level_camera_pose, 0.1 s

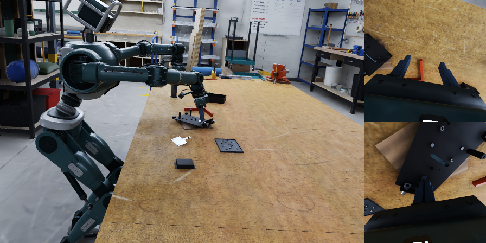R 131 468 1582, 24 97 11, -11 -9 99, 3. L -15 369 1849, 0 100 -1, -1 1 100, 72. Base. Camera 511, 2 30 95, 100 -6 0
R533617645524597511489491599003 L496592712500600499499501600072 B500500500

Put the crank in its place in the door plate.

R533617646524597511489491599000
